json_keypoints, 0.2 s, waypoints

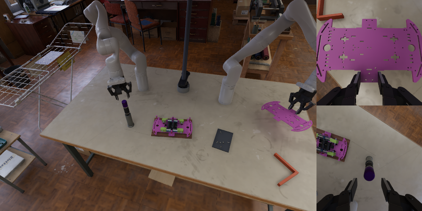R 463 -261 1030, 0 0 -100, 50 -87 0, 55. L 168 721 879, 29 -20 -94, -73 -68 -9, 37. Camera 1136 250 1712, -66 -28 -69, -32 94 -8
{"right": {"points": [462.7, -261.3, 1150.2, 444.5, -228.8, 1030.2, 481.7, -293.4, 1030.2]}, "left": {"points": [133.0, 744.3, 991.4, 147.1, 701.4, 876.6, 189.0, 740.0, 881.6]}}

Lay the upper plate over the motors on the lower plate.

{"right": {"points": [462.8, -261.3, 1150.2, 444.5, -228.8, 1030.2, 481.7, -293.4, 1030.2]}, "left": {"points": [149.6, 738.4, 996.7, 163.5, 698.0, 882.1, 197.5, 730.9, 884.4]}}
